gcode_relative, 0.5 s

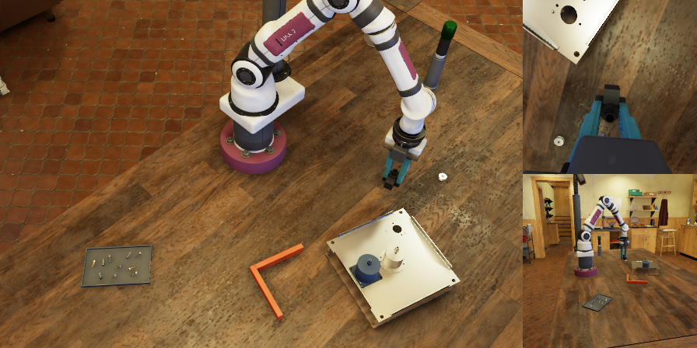R 336 137 840, -1 1 -100, -97 -26 0, 22. Camera 673 -657 1880, -42 44 -79, 70 71 2

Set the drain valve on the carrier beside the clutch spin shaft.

G91 G1 X68.2 Y-69.7 Z1.7 A0.1 B0.1 C-24.8 S0.2
